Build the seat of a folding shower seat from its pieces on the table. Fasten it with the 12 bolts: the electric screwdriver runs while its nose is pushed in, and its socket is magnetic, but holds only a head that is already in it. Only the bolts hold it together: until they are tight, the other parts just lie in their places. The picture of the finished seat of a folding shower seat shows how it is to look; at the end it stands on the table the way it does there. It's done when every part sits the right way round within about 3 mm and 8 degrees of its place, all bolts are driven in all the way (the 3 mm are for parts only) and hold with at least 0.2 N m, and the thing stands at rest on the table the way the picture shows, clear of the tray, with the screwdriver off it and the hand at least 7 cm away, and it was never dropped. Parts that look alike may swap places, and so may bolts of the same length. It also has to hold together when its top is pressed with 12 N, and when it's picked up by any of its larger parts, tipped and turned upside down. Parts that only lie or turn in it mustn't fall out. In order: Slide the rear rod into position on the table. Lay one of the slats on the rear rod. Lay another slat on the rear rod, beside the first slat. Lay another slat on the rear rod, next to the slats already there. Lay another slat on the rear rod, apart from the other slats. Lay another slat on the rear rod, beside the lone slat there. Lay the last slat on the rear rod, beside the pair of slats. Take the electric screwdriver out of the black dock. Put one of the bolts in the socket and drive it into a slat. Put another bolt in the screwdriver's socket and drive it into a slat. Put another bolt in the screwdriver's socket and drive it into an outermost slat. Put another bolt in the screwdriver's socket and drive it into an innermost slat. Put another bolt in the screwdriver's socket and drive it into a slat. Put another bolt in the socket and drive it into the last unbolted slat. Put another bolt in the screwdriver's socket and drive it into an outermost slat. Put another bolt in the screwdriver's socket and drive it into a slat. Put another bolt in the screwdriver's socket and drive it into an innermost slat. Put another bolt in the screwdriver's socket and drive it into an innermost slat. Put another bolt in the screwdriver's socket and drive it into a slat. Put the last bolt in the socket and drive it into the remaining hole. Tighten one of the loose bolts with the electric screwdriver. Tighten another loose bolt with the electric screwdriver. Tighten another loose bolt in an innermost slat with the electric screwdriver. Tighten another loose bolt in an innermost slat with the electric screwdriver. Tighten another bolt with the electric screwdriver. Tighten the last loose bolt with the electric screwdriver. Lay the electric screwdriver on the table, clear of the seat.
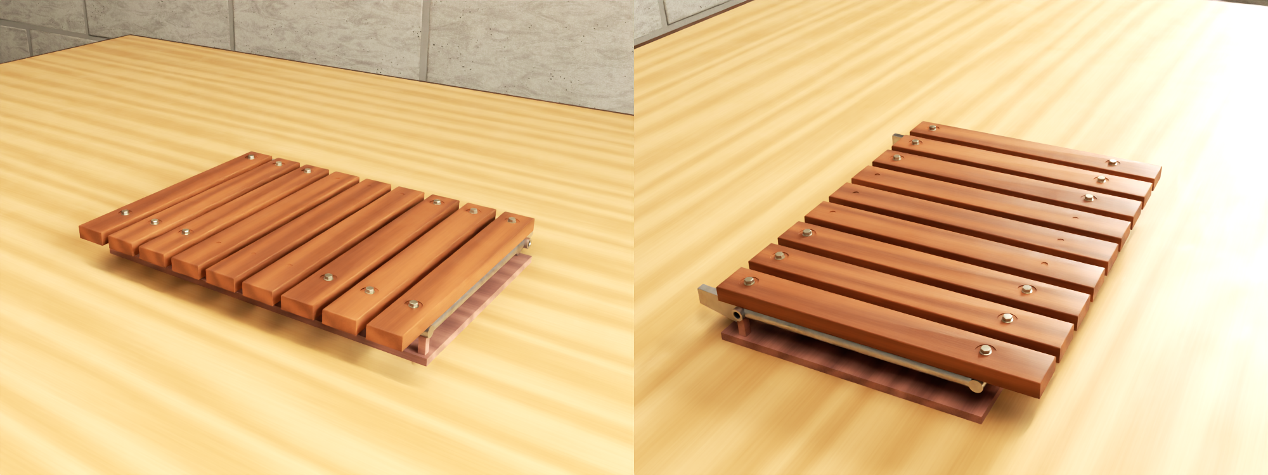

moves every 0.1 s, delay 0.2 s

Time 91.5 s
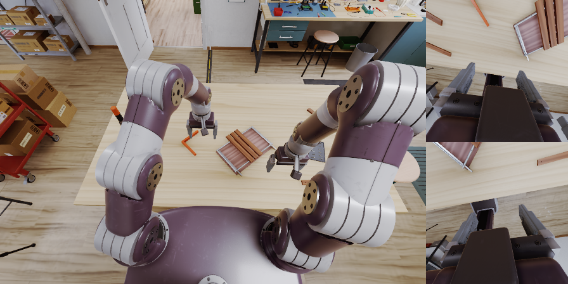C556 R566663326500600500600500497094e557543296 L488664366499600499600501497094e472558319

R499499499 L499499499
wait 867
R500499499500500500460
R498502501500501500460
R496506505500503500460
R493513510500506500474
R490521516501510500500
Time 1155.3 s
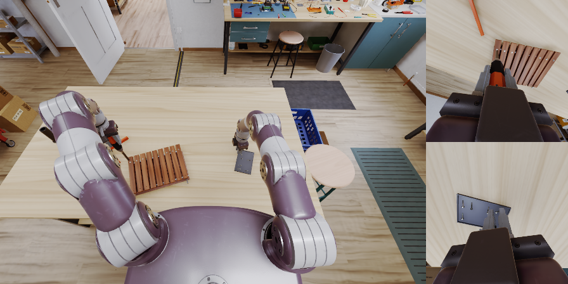C556 R537727384500600500479500598012e541615339 L383682368501600499595500531031e413582322

hold
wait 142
R502499498500501500500
R506498495500504500500
R512497492500509500500
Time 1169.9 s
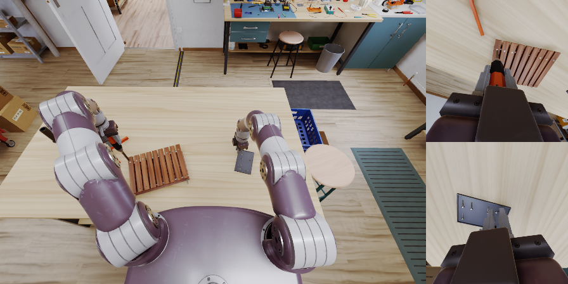C556 R537727384500600499480501598012e541615339 L383682368501600499595500531031e413582322

R518496488500515500500
R521497486500518500500
R521499486500518500500
R518500486500515500500
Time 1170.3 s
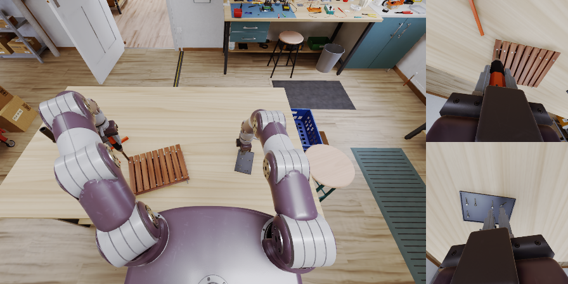C556 R544726379500600500500500600012e546611339 L383682368501600499595500531031e413582322

R512501490500510500500
R507502495500505500500
R503501497500502500500
hold
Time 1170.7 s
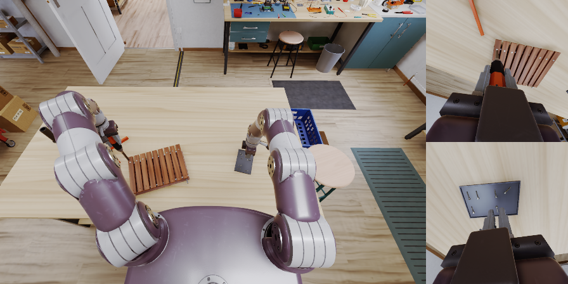C556 R550726376500600500517500599012e549609339 L383682368501600499595500531031e413582322

R501499499
hold
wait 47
R502501499500500499497
R505505498499500496506
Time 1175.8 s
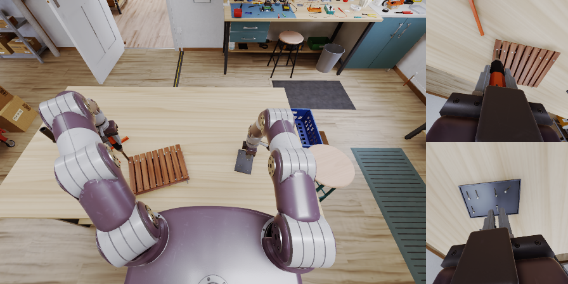C556 R550727375500600500517500598012e549609339 L383682368501600499595500531031e413582322

R508509497498500492500
R512514497498500488500
R513517497499499487500
R509514498499499491500
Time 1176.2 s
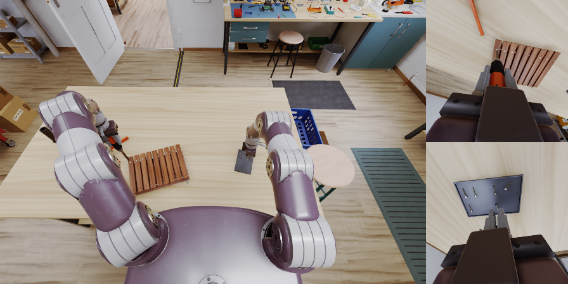C556 R553731375511599497518501598008e547615339 L383682368501600499595500531031e413582322

R504510498500500495500
R501507498
R500505499
R500504499
